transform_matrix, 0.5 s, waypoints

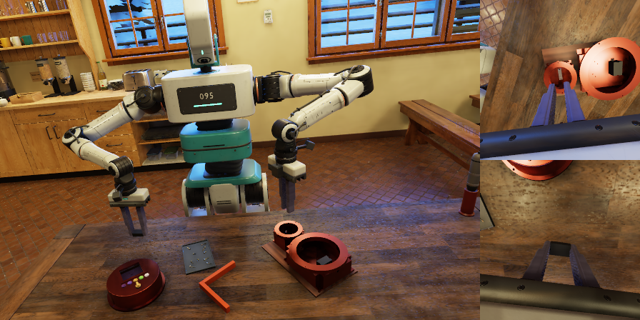R 314 -289 58, 0 0 -100, -10 -99 0, 40. L 369 246 154, -1 -1 -100, 84 54 -1, 17. Base. Camera 1257 175 718, -91 -7 -40, -3 99 -10
right matrix: 0.995 -0.101 -0.002 0.314 -0.101 -0.995 -0.001 -0.289 -0.002 0.001 -1.000 0.058; gripper: 0.040
left matrix: -0.538 0.843 -0.006 0.369 0.843 0.538 -0.006 0.246 -0.002 -0.009 -1.000 0.154; gripper: 0.017
base: 0.000 0.000 0.000

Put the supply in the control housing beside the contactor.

right matrix: 0.995 -0.101 -0.004 0.312 -0.101 -0.995 -0.001 -0.291 -0.003 0.001 -1.000 0.063; gripper: 0.030
left matrix: -0.531 0.848 -0.007 0.371 0.848 0.531 -0.006 0.243 -0.002 -0.009 -1.000 0.156
base: -0.002 0.000 -0.013
